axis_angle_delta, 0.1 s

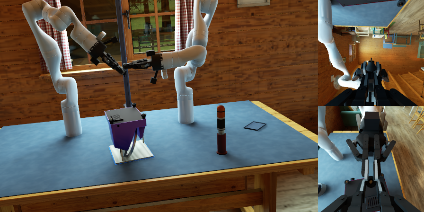R 431 -19 403, 0 67 -74, 100 0 0, 23. L 431 24 414, -1 -100 -5, 100 0 -3, 10. Camera 1786 22 599, -96 8 -27, 11 99 -8

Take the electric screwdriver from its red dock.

right position: -0.2 -0.1 -0.2; rotation: 0.00 0.00 1.00 0.5; gripper: 0.0
left position: 0.1 1.3 0.1
